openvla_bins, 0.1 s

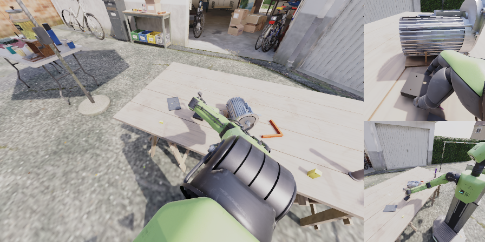R 222 -56 869, 22 15 96, 93 27 -26, 34, tips 15 13 124, 15 80 125, 6 44 68, -10 40 61. Base. Head -48 50. Camera 658, 0 -64 -77

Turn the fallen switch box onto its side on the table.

128 128 128 128 128 128 50 128 128 128 128 128 128 128 128 127 128 128 128 128 128 128 128 128
